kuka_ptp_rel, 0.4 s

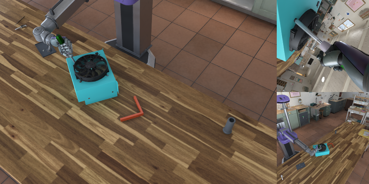R joints -5 82 250 -91 88 0, 789 292 262, 55 83 -10, -82 56 10, 0, tips 35 65 102, 19 32 75, 6 29 74, -8 27 69, -19 29 64. Torso joints 650. Base. Camera 1492 1259 1344, -51 -37 -77, -59 81 0

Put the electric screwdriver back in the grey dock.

PTP_REL {A1 0.20, A2 -0.02, A3 -2.5, A4 -0.03, A5 0.19, A6 -0.03}
